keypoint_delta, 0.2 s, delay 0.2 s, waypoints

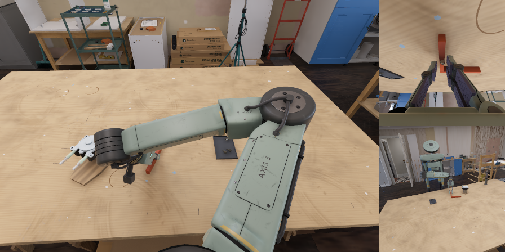R -128 510 396, 16 82 55, -96 0 27, 21. Base. Camera 552, 0 68 73, 100 0 0

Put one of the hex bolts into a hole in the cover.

R490535466516438559516438559 B500500500
